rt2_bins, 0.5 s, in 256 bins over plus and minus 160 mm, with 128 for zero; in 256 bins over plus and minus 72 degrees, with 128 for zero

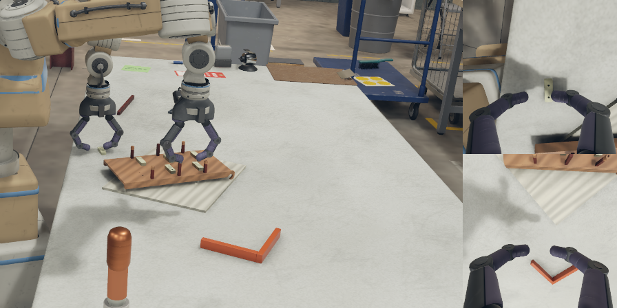R 366 -295 131, 0 0 -100, 100 3 0, 30, tips 0 -24 130, 0 23 131. L 287 112 8, 1 0 -100, 100 -2 1, 33, tips 0 25 130, 0 -25 131. Base. Camera -264 -1664 739, 44 82 -36, 90 -44 9

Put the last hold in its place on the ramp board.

0 128 128 128 128 128 128 194 128 128 128 128 128 128 137 128 130 128 128 128 187 128 128 128 128 128 128 128 128 128
